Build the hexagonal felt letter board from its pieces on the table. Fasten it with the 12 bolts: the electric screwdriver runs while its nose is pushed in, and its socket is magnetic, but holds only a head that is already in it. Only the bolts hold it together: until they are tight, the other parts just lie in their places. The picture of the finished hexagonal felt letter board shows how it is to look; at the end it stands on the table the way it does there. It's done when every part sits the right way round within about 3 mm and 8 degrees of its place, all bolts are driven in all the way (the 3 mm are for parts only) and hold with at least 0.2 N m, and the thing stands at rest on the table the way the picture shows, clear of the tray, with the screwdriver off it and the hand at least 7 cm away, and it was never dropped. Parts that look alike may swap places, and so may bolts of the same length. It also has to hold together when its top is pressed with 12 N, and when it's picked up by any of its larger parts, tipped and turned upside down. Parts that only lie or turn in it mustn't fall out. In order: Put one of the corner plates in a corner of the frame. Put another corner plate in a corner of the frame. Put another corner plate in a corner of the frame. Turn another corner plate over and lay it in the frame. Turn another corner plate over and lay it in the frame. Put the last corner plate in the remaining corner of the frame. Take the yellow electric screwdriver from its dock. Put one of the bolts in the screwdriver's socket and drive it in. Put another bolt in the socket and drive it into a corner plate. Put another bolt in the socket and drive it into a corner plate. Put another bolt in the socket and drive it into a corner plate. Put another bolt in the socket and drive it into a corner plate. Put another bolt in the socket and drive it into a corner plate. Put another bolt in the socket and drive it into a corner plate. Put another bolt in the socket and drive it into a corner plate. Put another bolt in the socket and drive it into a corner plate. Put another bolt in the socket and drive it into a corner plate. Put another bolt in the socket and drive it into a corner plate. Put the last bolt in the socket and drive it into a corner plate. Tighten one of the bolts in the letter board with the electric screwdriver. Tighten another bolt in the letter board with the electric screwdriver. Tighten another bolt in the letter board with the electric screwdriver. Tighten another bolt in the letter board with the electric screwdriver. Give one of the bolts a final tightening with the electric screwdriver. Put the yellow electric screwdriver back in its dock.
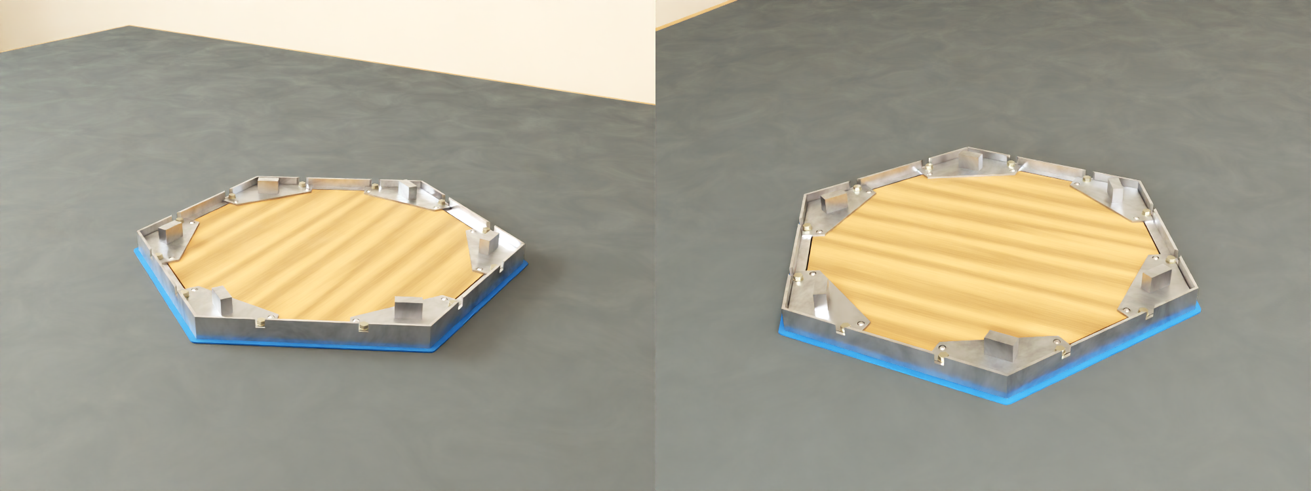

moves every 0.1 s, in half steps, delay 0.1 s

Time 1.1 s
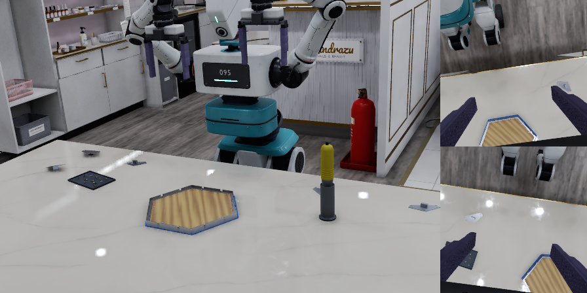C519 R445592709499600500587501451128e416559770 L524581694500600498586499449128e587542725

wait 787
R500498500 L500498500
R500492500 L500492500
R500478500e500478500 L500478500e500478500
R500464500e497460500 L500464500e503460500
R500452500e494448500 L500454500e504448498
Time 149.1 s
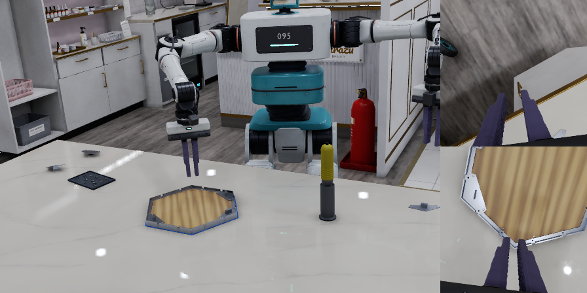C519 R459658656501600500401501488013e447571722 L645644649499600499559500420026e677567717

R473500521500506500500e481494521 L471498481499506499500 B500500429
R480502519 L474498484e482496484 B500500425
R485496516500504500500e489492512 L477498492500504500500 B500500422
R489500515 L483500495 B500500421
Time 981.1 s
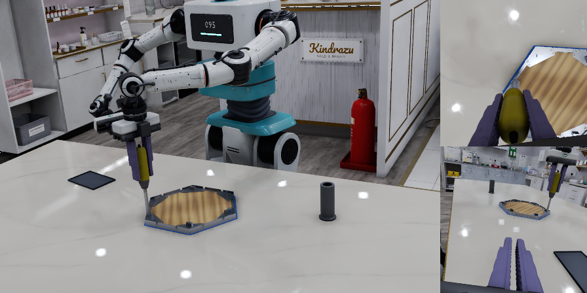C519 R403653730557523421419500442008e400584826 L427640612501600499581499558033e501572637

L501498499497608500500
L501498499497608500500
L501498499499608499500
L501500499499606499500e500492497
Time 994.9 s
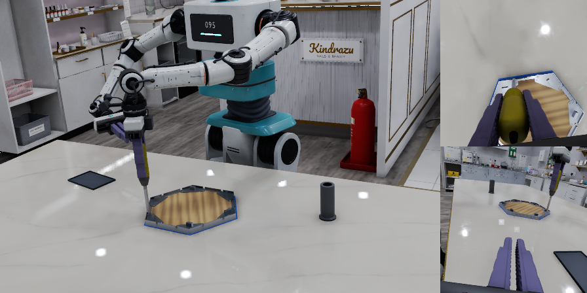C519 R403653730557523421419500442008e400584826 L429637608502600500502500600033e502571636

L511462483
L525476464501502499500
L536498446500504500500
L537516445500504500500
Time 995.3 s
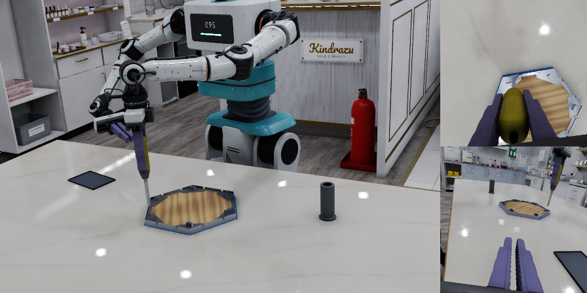C519 R403653730557523421419500442008e400584826 L431631604502600500504500600033e503568635

L529526456
L516524474499502499500
L509518487
L504508496
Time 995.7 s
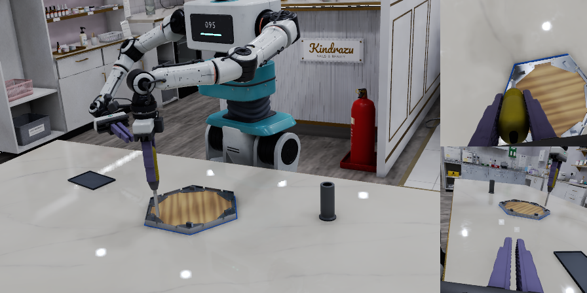C519 R403653730557523421419500442008e400584826 L437636594502600501506499600033e505569634

hold
hold
hold
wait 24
L497500500500492500500
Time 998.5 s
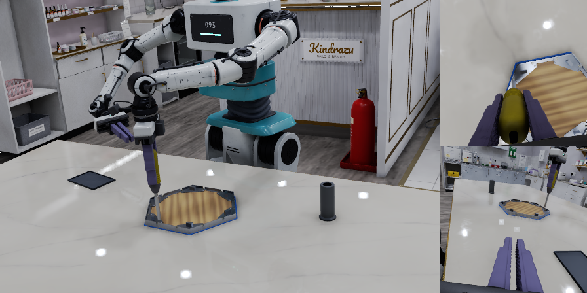C519 R403653730557523421419500442008e400584826 L438637594502600500506500600033e506570634

L493504499500480500500
L492506500500472500500
L494504500499472501500
L500502500499480501500
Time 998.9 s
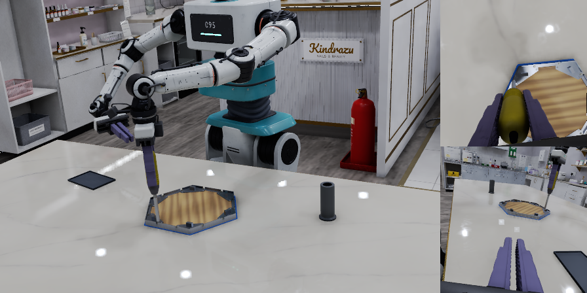C519 R403653730557523421419500442008e400584826 L437639593502600501493500600033e503570635

L501500499500490500500
L500498500
hold
hold
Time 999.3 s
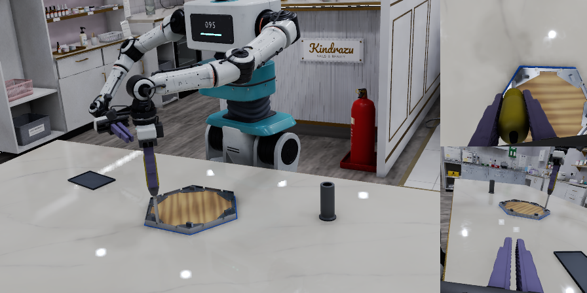C519 R403653730557523421419500442008e400584826 L437639593502600501483500599033e504571635

hold
hold
L500500503
L500502503
L500504500
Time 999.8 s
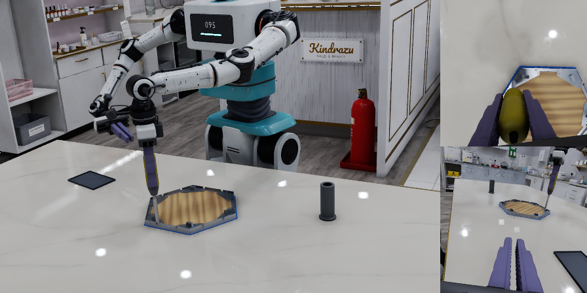C519 R403653730557523421419500442008e400584826 L437639593502600500484500599033e504571635

hold
hold
hold
hold
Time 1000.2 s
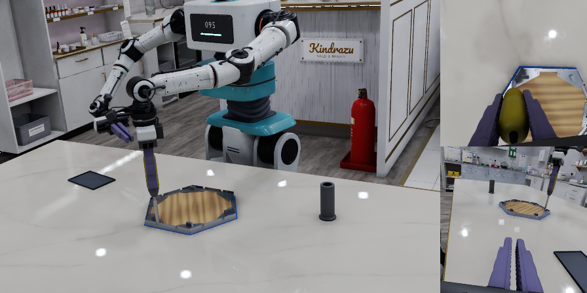C519 R403653730557523421419500442008e400584826 L437640593502600501484500599033e504571635

L500496500500506500500
L500498500500524500500
L500498500500550500500e503492497
L500498500500578500500
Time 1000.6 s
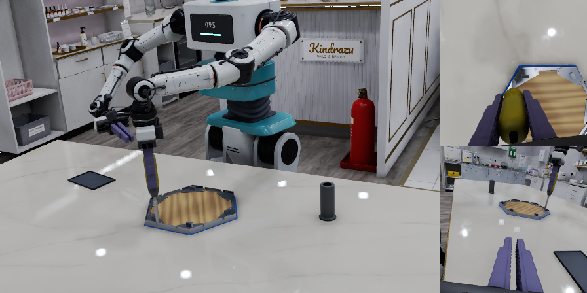C519 R403653730557523421419500442008e400584826 L437640593502600501492500600033e504571635

L501498501500598500500
L501498501500606500500
L501498501500606500500
L501498501500606500500
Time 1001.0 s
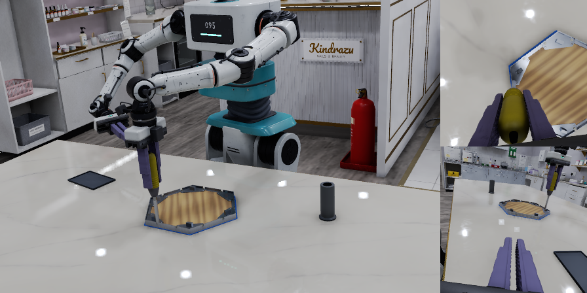C519 R403653730557523421419500442008e400584826 L435640596502600499557499582033e504570634

L501498501500608500500e506492497
L503498500500608500500
L503498500500608500500
L501498499499608499500
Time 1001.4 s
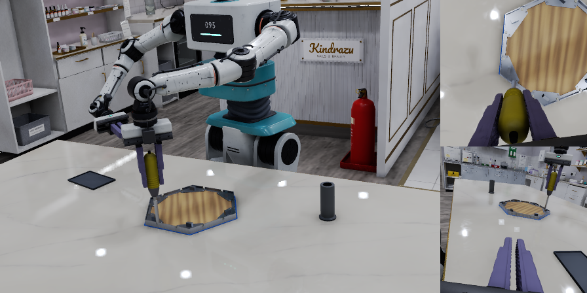C519 R403653730557523421419500442008e400584826 L436640599501600499599500515033e505570634

L501498499499608499500
L501498499499608499500
L501498499499608499500e503492497
L501498499499608499500
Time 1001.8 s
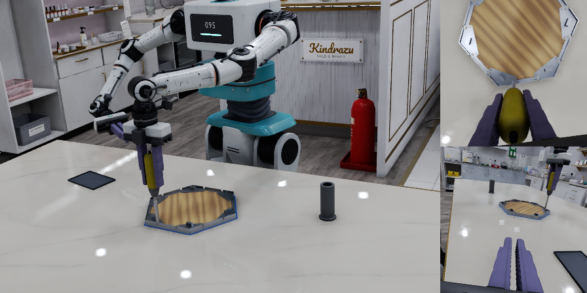C519 R403653730557523421419500442008e400584826 L438640601500600498579499438033e505570634

L501498499500608500500
L501498499500608500500
L500498500499608499500
L499498499499608499500e497492500
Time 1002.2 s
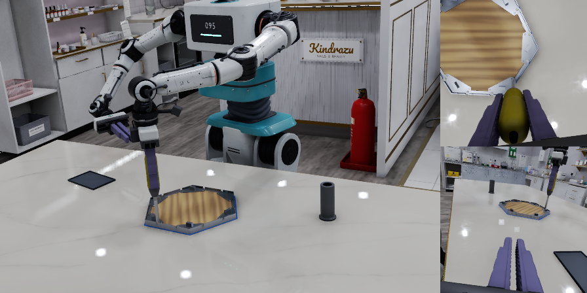C519 R403653730557523421419500442008e400584826 L442640601498600500508500400033e506569633

L499498499499608499500
L500498497500606500500
L500498497500608500500
L499498499500608500500e497494503
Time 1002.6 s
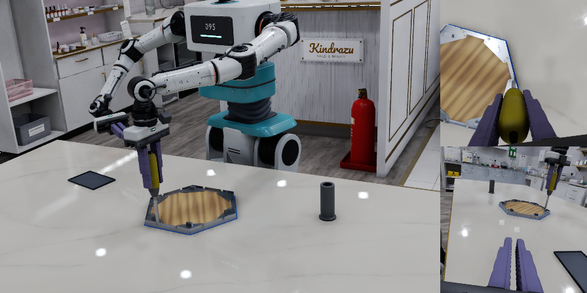C519 R403653730557523421419500442008e400584826 L444640598499600501433500426033e505568633

L499498499499608499500
L499498499500608500500
L499498499500608500500
L499498501499608501500
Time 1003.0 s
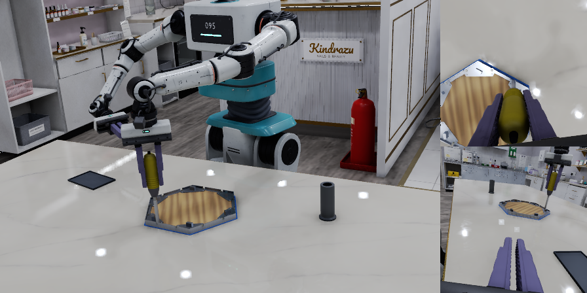C519 R403653730557523421419500442008e400584826 L443640594500600502400500498033e504568634

L499498501499602501500e501494499
L500498500500584500500
L500498500500558500500
L499498501499530499500
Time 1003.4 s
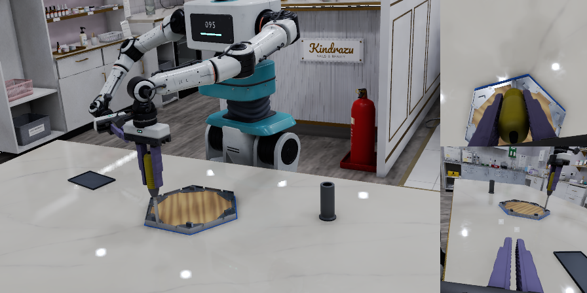C519 R403653730557523421419500442008e400584826 L440640593501600501425500566033e504567634

hold
L500498500500502500500
hold
hold
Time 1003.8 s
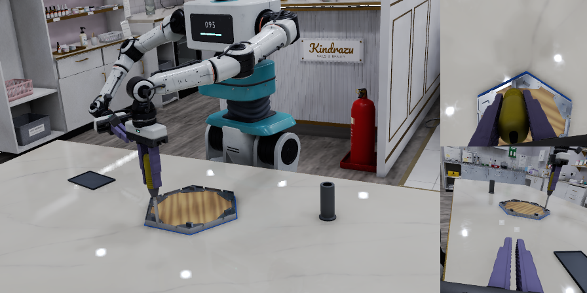C519 R403653730557523421419500442008e400584826 L440640593501600501435500576033e504567634

hold
L500504500
L501514499
hold
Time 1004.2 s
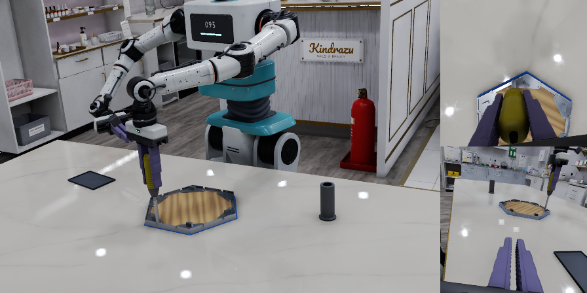C519 R403653730557523421419500442008e400584826 L440640593501600501435500576033e504567634

L499500499
L499494499
L500496500
hold
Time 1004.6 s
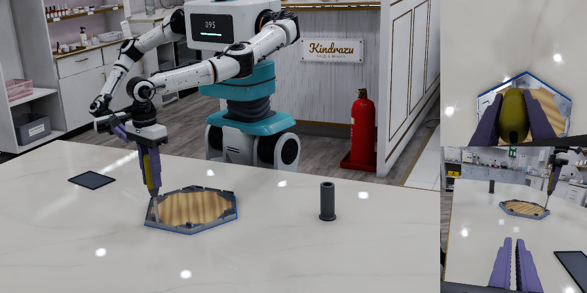C519 R403653730557523421419500442008e400584826 L440640593501600501435500576033e504567634

hold
hold
L499498499500498500500
L499498499500482500500
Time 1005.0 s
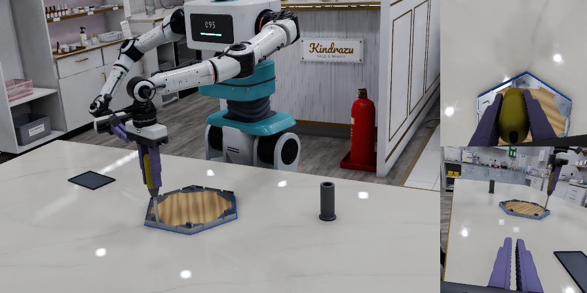C519 R403653730557523421419500442008e400584826 L440640593501600501435500576033e504567634

L500500500499460501500
L500500500499430501500
L501500499500406500500
L500500497500396500500e500496500
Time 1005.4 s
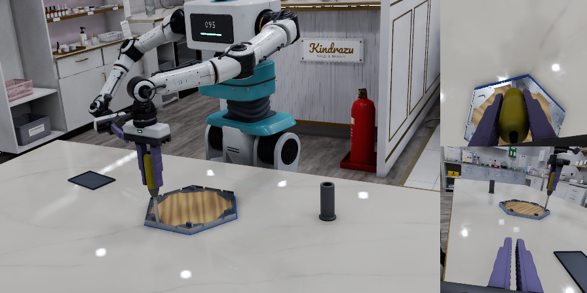C519 R403653730557523421419500442008e400584826 L441640593501600501415500552033e504568634

L500500500499392501500
L501500499499392501500
L501500499500392500500
L501500499500392500500
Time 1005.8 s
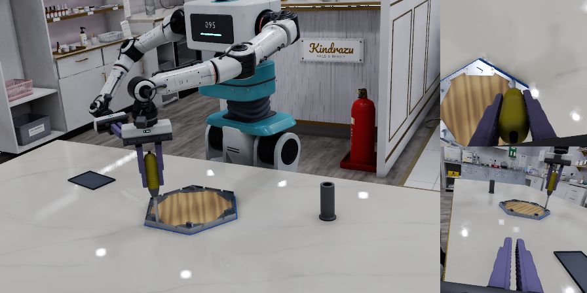C519 R403653730557523421419500442008e400584826 L443640595499600501403500475033e505568634

L500500500497392500500e504498498
L500500500499392501500
L500500500499392501500
L500500500500392500500
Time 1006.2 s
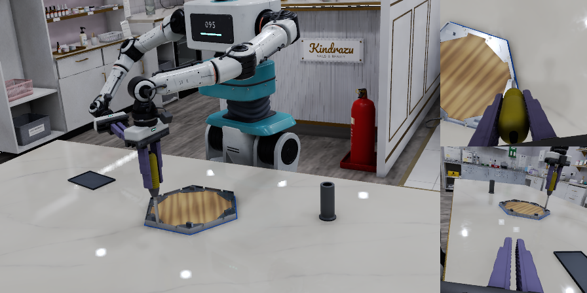C519 R403653730557523421419500442008e400584826 L443640599499600500452499412033e505568633

L500500500500392500500
L500500500499392501500e503500497
L500498500499392501500
L500498500500392500500
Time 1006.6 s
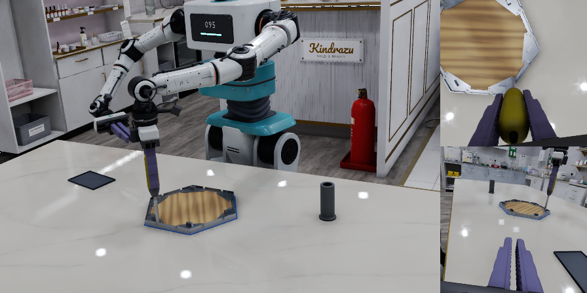C519 R403653730557523421419500442008e400584826 L441640601499600499532499405033e505569633

L500498500500392500500
L500498500499392499500
L500498500500392500500e500498500
L500498500500390500500
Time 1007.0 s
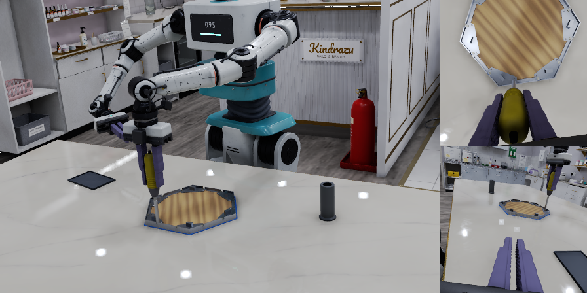C519 R403653730557523421419500442008e400584826 L437640601500600498591499458033e505570634

L500498500499390499500
L500498500499392499500
L500498500500392500500
L499498499500392500500e496496502
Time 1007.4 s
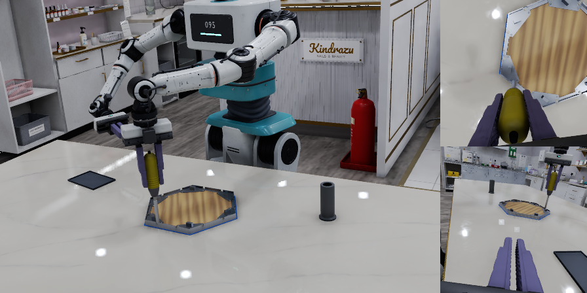C519 R403653730557523421419500442008e400584826 L435640598501600499592500539033e505570634

L499498499499392499500
L499498499499392499500
L499498499500394500500
L499500499500412500500
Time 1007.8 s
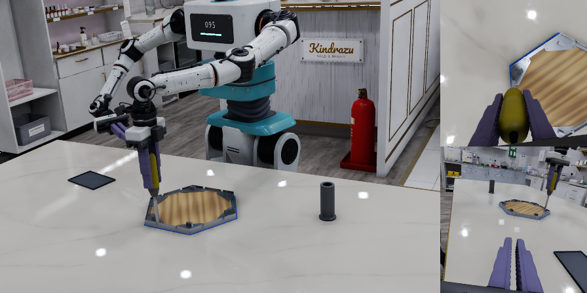C519 R403653730557523421419500442008e400584826 L436640595502600500535499594033e504570635

L499500499499434499500
L500500500497462500500
L500500500499486501500
hold
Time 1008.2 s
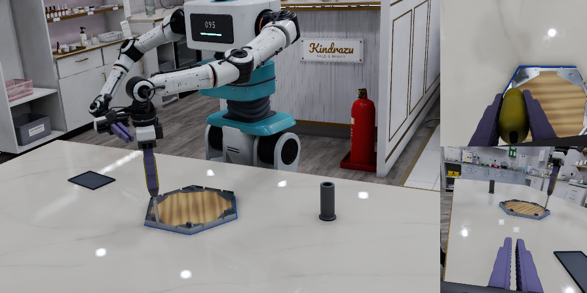C519 R403653731557523421419500442008e400584826 L437640593502600500484500599033e504571635

hold
hold
hold
L499496499
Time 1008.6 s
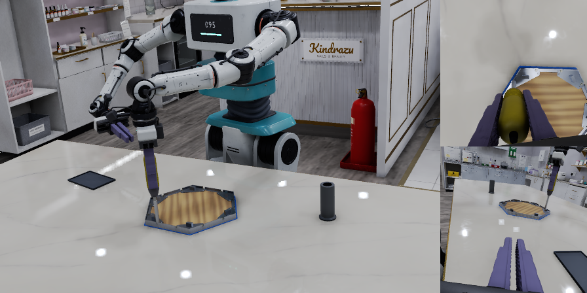C519 R403653730557523421419500442008e400584826 L437640593502600500483500599033e504571635

L499494499
L499492499
L500488500
L500486500
L500488500
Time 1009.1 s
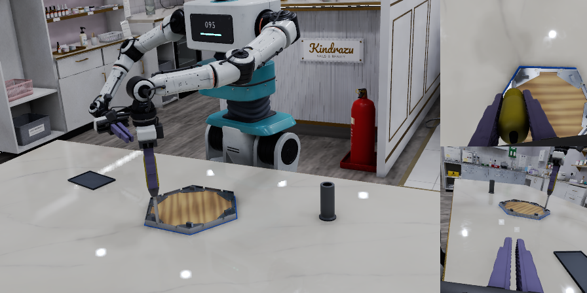C519 R403653730557523421419500442008e400584826 L437640593502600500483500599033e504571635

L500492500
L500492500
hold
hold
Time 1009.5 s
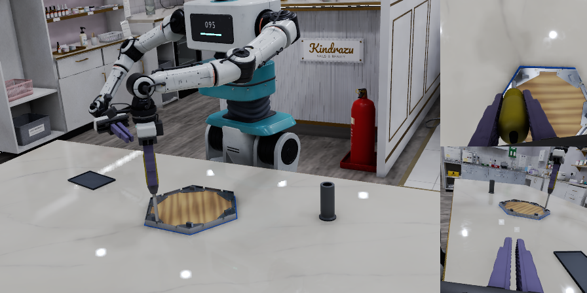C519 R403653730557523421419500442008e400584826 L437638593501600500483500599033e504570634

hold
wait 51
L500492500
L500482500
L510468501e515482487
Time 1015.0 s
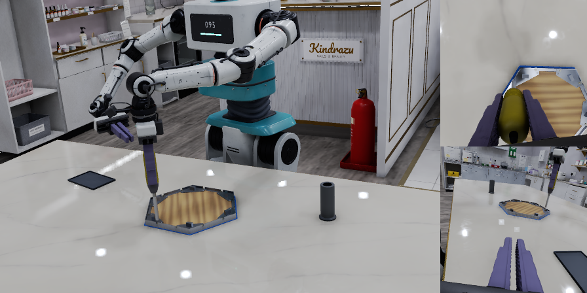C519 R403653730557523421419500442008e400584826 L437637593502600500483500599033e504570634

L530456500
L555454499
L578462501503500500500
L592474500503502500500
